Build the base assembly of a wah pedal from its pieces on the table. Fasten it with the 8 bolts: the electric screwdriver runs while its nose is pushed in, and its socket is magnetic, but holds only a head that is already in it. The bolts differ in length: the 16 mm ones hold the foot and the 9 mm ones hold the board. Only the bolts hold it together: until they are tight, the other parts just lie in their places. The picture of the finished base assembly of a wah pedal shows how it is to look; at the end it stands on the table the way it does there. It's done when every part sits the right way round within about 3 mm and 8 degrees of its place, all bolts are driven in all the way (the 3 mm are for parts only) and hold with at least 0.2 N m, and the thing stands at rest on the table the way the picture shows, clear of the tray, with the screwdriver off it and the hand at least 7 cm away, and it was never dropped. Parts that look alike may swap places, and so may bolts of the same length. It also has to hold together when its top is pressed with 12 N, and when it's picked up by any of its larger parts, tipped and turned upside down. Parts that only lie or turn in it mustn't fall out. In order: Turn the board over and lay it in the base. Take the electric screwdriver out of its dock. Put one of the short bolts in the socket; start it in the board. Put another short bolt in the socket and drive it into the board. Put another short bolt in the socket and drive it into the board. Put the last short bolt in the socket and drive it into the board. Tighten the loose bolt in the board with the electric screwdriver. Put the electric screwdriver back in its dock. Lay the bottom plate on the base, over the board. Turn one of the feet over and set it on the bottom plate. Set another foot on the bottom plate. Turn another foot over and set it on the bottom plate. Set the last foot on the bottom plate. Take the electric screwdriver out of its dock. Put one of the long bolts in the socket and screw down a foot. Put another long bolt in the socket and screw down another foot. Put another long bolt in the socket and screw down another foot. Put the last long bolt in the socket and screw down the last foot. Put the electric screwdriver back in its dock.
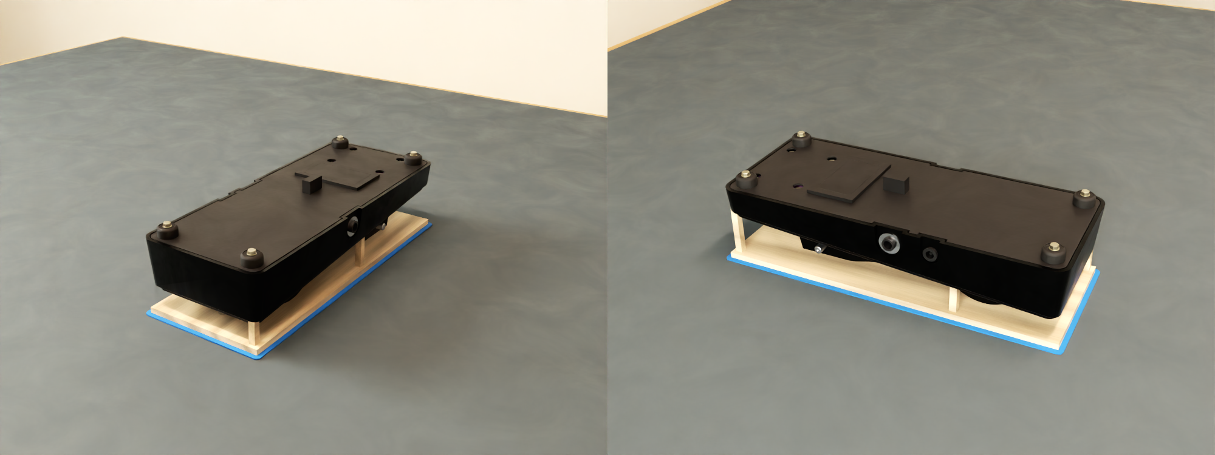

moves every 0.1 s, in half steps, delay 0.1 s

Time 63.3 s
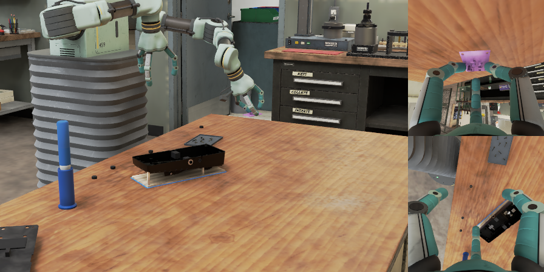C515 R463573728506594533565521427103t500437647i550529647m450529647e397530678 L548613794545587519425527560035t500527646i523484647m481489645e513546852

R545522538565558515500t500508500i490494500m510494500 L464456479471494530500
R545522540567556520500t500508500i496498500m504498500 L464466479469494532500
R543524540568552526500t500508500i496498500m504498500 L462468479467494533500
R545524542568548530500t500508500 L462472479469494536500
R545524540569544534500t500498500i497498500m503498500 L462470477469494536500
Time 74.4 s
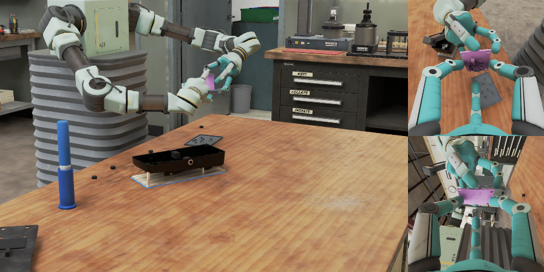C515 R500586762522489597457588519050t500466646i530519646m474515645e416584703 L509587768443553437418462542062t500540647i533481647m467481647e510560868

hold
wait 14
L498498502
L503496508
L512496519
L527492536
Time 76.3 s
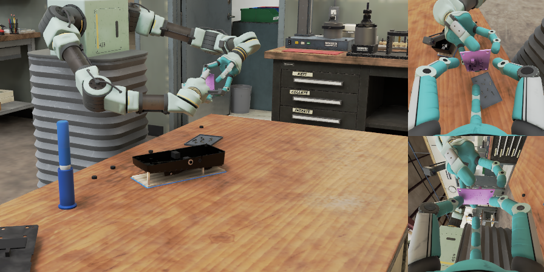C515 R500586762522489597457588519050t500466646i530519646m474515645e416584703 L509587768443553437418462542069t500543647i537478646m463479647e510560868

R496496500 L538492553500500498500
R493498493 L542490574507500493500
R487498487498500502500 L539490590513500487500
R480500476497500508500 L523490604522500482500
R477500468495500516500 L507494613528500476500
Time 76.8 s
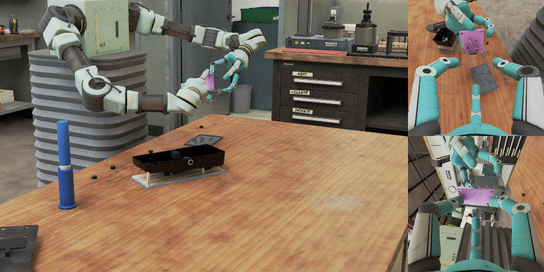C515 R499586761522490597456588519050t500466646i530519646m474515645e415583702 L518586782446558439416464540069t500543647i537478646m463479647e510555878

R475502458492500523500 L490496618535500471500
R476504452489500531500 L482496617537500465500
R476504448489502537500 L478494617539500465500
R476504448487504539500 L476496618541502465500
R476504448487506539500 L476498618541502465500
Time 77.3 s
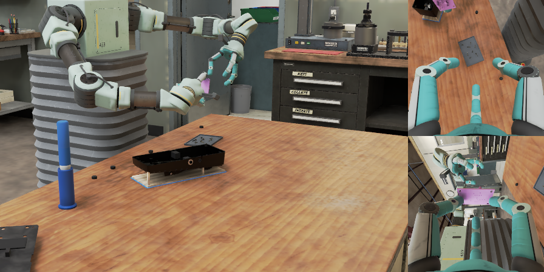C515 R494587751523501597439578514050t500466646i530519646m474515645e409577694 L516586808463582457408475532069t500543647i537478646m463479647e506544898

R476506446487506539500 L476498618541502465500
R478506446487508539500 L474498616541500465500
R478506446487508539500 L474498616541500465500
R478504446487510539500e484454473 L475498606537500467500
R478504446489512539500 L478500594532500473500
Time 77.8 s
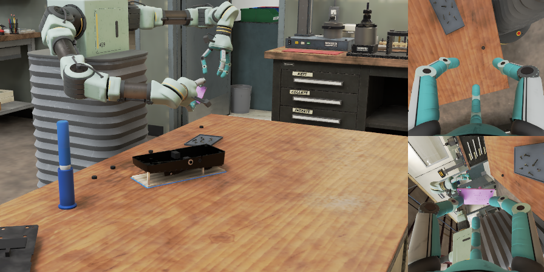C515 R490590739526518595419558511050t500466646i530519646m474515645e404569688 L512587834487598485404492527069t500543647i537478646m463479647e499535912

R478504446487514539500 L482500571526500480500
R478504448487514539500 L488500549519500486500
R478504448487514537500 L492498527
R478506448489516537500
R478506448489518535500
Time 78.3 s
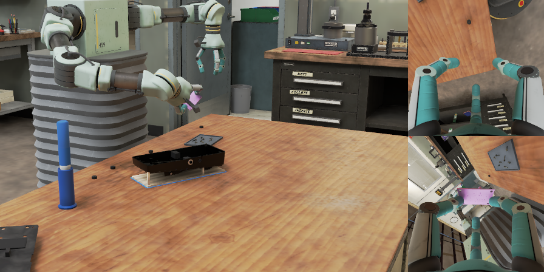C515 R485592728528534590407534516050t500466646i530519646m474515645e399560683 L510587847500600500403500526069t500543647i537478646m463479647e496533916

R478504448489520535500
R478506448489520535500
R478506448489522535500
R478506448489524533500
R480504448487524533500
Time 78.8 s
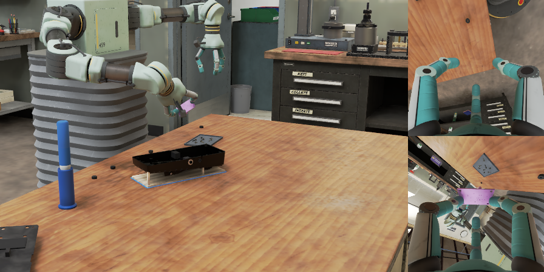C515 R481594716530549582405510529050t500466646i530519646m474515645e394554680 L510587847500600500404500526069t500543647i537478646m463479647e496533916

R478506448487524531500
R478506448489526531500
R478506448489528531500
R478506450490528529500
R480506450490528529500
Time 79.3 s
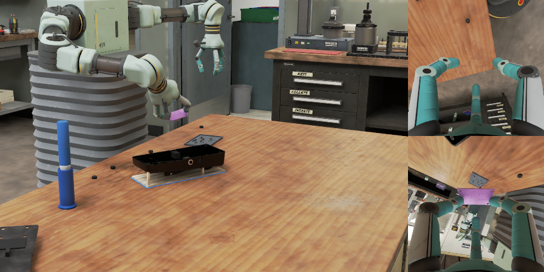C515 R477596704532563571412491547050t500466646i530519646m474515645e390548677 L510587847500600500404500526069t500543647i537478646m463479647e496533916

R478506450490530527500
R480506450490532525500
R478506450490532525500
R478506448490532523500
R478504446490534523500
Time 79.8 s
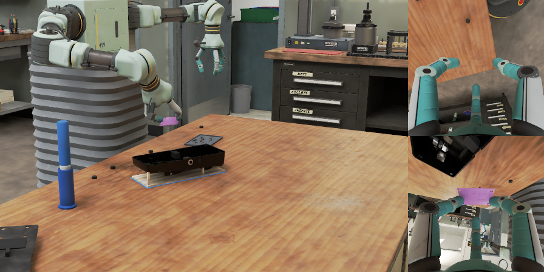C515 R473598693533574559428479566050t500466646i530519646m474515645e386544676 L510587847500600500404500526069t500543647i537478646m463479647e496533916

R478506448490534521500
R478506450490536521500
R478506450490536519500
R480506450490536519500
R480506448489538517500
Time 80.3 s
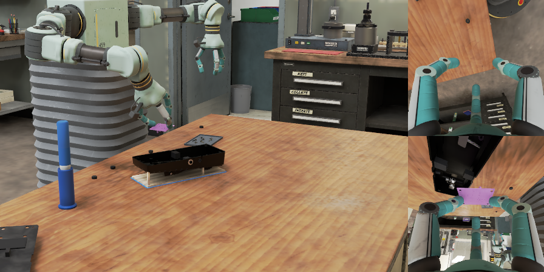C515 R469601681534583545452474584050t500466646i530519646m474515645e381541675 L510587847500600500404500526069t500543647i537478646m463479647e496533916

R480506450489538515500
R480508450491538513500e488486499
R480508452491536513500
R482514456493534511500
R485522465493528509500
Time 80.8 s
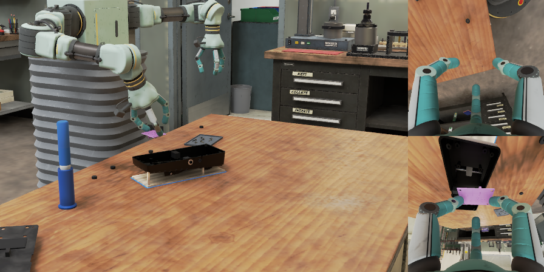C515 R465603669534589529480477595050t500466646i530519646m474515645e378539675 L510587847500600500404500526069t500543647i537478646m463479647e496533916

R488532477496520506500
R493534485496512504500
R497530494
R498522500498504500500
R498512502
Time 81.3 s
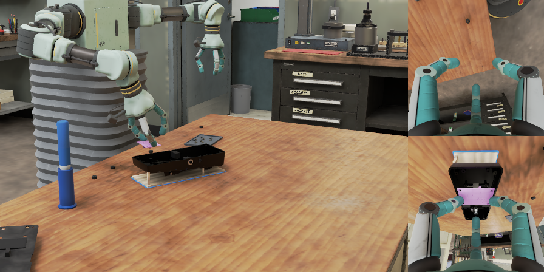C515 R463610664534591522493479598050t500466646i530519646m474515645e378541675 L510587847500600500404500526069t500543647i537478646m463479647e496533916

hold
hold
hold
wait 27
R498500502
R500506502500498500500
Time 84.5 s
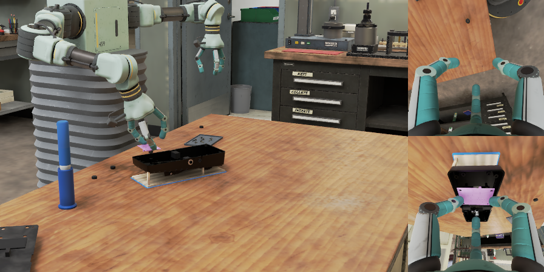C515 R463611664534591521494479598050t500466646i530519646m474515645e378541675 L510587847500600500404500526069t500543647i537478646m463479647e496533916

R500514504500498498500
R500520504500496496500
R500526504500496496500
R500530502500496496500
R500530504
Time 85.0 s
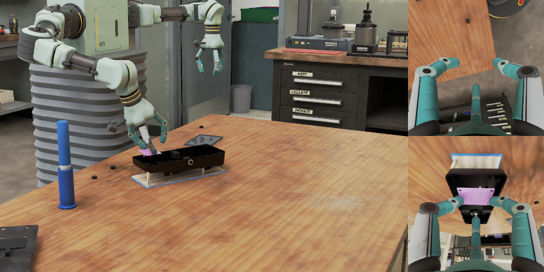C515 R463616665535591523491479597050t500466646i530519646m474515645e378544676 L510587847500600500404500526069t500543647i537478646m463479647e496533916

R500524504500498498500
R498516502
R498508502
hold
hold
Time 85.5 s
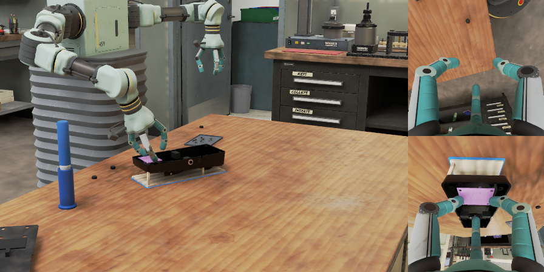C515 R463620665536590523490479597050t500466646i530519646m474515645e379546676 L510587847500600500404500526069t500543647i537478646m463479647e496533916

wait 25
R500498502
hold
R500500502
R498502502
R498502504
R498502504
hold
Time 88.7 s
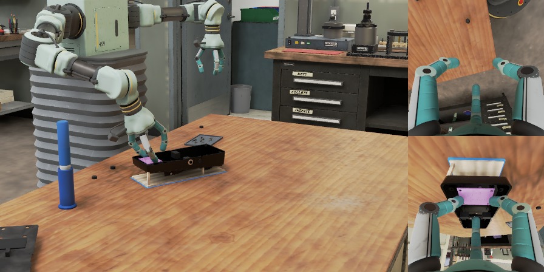C515 R463621665536590523490479597050t500466646i530519646m474515645e379547676 L510587847500600500404500526069t500543647i537478646m463479647e496533916

R498500502
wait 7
Ri496496499
Rt500502499i498497499m498501500
Rt500497500i503499500m493504501
Rt500494500i506501500m491505501
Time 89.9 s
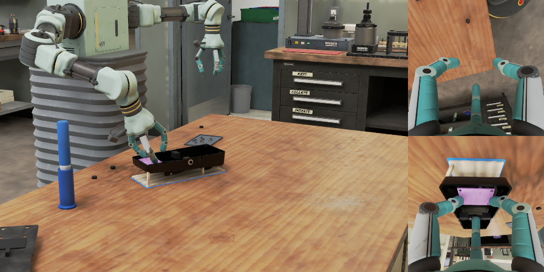C515 R463622665536590523490479597052t500465646i530519646m472516646e379547676 L510587847500600500404500526069t500543647i537478646m463479647e496533916

Rt500493500m492505501
R500492502
R500484502t500498500
R500478502
R498476502
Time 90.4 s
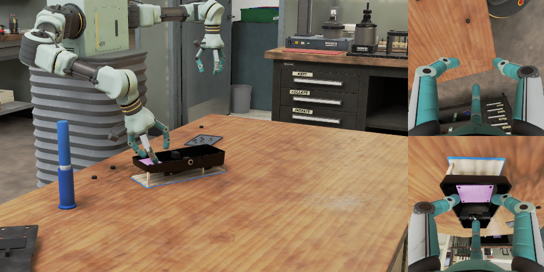C515 R463620665536590523490479597066t500458646i535520646m465520646e379546676 L510587847500600500404500526069t500543647i537478646m463479647e496533916

R498476502
R496476502
hold
R498490502
hold
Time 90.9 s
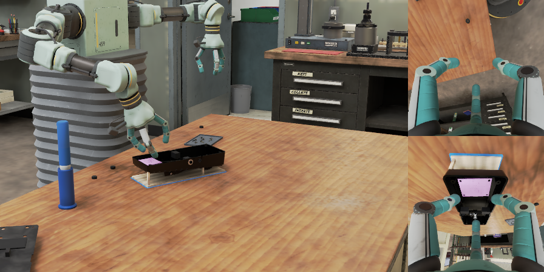C515 R463616665536590523490479597066t500459646i535520646m465521646e378545676 L510587847500600500404500526069t500543647i537478646m463479647e496533916

hold
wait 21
R502498504496500502500t500509500i493496500m508495500
R505500506493500509500t500511500i490494500m510494500
R515502511486502519500t500512500i490494500m510494500
R527506516481502533500t500501500i499499500m502499500
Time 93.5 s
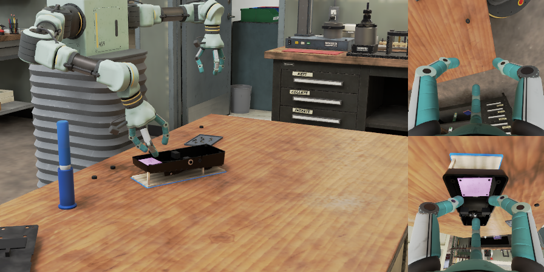C515 R464617666532593520491482598047t500469646i527515646m473516647e381544676 L510587847500600500404500526069t500543647i537478646m463479647e496533916

R534508521475502540500t500508497i490494496m511494496
R536510523472502544500t500518493i478488490m523487489 L500498502
R530506521475502540500t500528488i468482481m532481480
R523504516479502530500t500522490i474485484m526485483
R513500509486502519500t500488507i515508509m484509509
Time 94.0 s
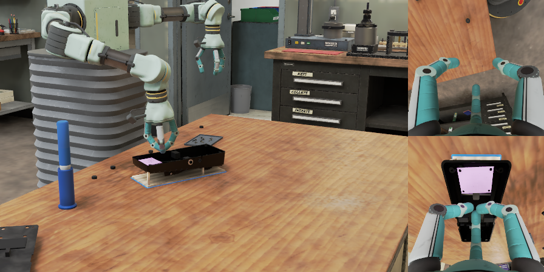C515 R471619669504600503495497600000t500491638i506502636m495501636e401540680 L510587847500600500404500526069t500543647i537478646m463479647e496533916

R504498504493500509500
hold
Rt500495501
R498498500
hold
